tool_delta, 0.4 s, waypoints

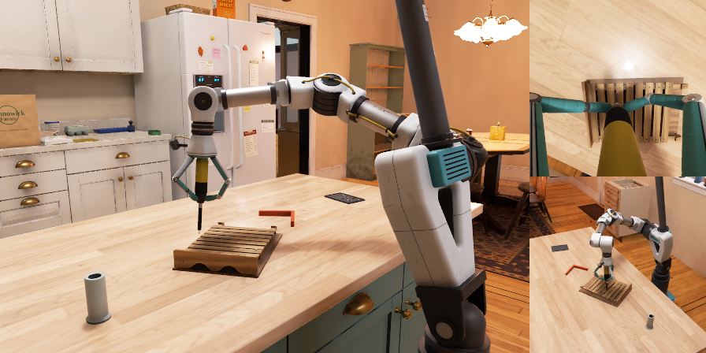R -180 309 1089, -6 100 -3, 71 6 70, 21, tips 0 -17 165, 15 8 165, -14 8 165. Base. Camera 446, 0 20 98, 100 1 0

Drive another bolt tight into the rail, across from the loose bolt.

R495471512489499497485t500522486i479489485m526483480 B500500500
